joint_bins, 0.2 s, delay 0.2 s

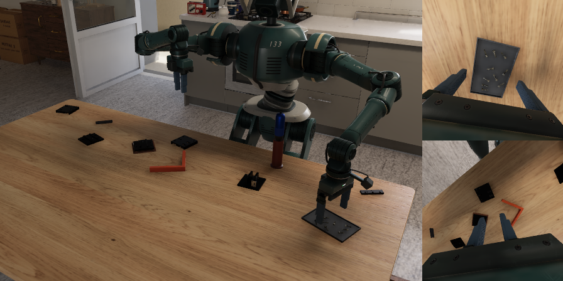R joints 86 61 -65 130 -77 107 -90, 330 -229 1023, 0 1 -100, 34 94 1, 32. L joints 88 59 -110 73 -85 68 85, 503 440 808, 0 0 -100, 95 -32 0, 110. Torso joints 363. Base. Camera 1548 664 1551, -76 -47 -45, -53 85 0

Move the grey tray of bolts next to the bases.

128 128 128 128 128 128 128 74 122 125 128 123 128 122 127 255 128 128 128 128
